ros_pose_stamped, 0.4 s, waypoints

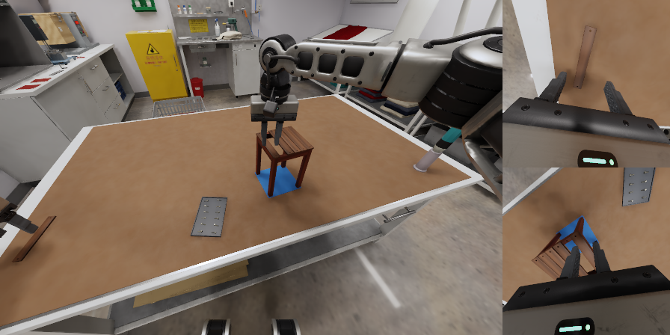R 522 -56 243, 0 0 -100, -3 100 0, 25. L 335 659 72, 0 -1 -100, 15 -99 1, 71. Base. Head 0 44. Camera 122 0 523, 72 0 -70, 0 -100 0
right_pose: {position: {x: 0.5222, y: -0.0555, z: 0.2432}, orientation: {x: -0.015, y: 1.000, z: -0.002, w: 0.002}}
right_gripper: {position: 0.0249}
left_pose: {position: {x: 0.3355, y: 0.6592, z: 0.0716}, orientation: {x: 0.997, y: 0.073, z: 0.001, w: 0.003}}
left_gripper: {position: 0.0709}
base: {forward: 0.0000, left: 0.0000, turn_left: 0.000}
head: {pan: -0.001, tilt: 0.770}

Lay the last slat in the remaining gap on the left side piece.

right_pose: {position: {x: 0.5222, y: -0.0556, z: 0.2431}, orientation: {x: -0.015, y: 1.000, z: -0.002, w: 0.002}}
left_pose: {position: {x: 0.3321, y: 0.6770, z: 0.0730}, orientation: {x: 0.997, y: 0.075, z: 0.001, w: 0.002}}
left_gripper: {position: 0.0649}
head: {pan: -0.001, tilt: 0.769}
